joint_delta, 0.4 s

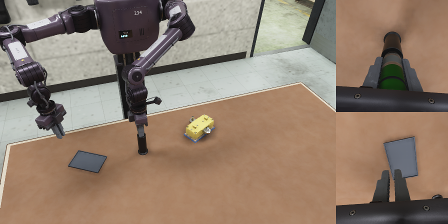R joints 85 75 -90 96 -78 2 61, 470 -400 942, 9 11 -99, -77 64 0, 8. L joints 98 -9 -120 65 -64 20 77, 507 -75 896, -1 -2 -100, 100 1 -1, 29. Torso joints 756. Base. Camera 1359 -214 1736, -72 23 -65, 31 95 -1

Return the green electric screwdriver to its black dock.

R500499500499499500500501 L495501499498508495499523 B500500500
